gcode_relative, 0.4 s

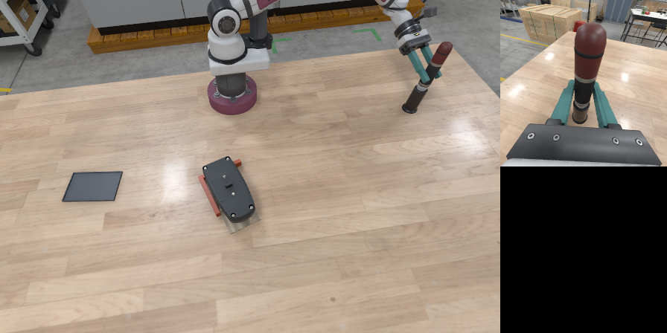R 163 581 138, 88 23 -42, 25 -97 0, 34. Camera 769 -24 697, -56 5 -83, 14 99 -3

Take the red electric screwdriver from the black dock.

G91 G1 X-0.3 Y0.0 Z39.4 A0.0 B0.0 C0.0 S0.0
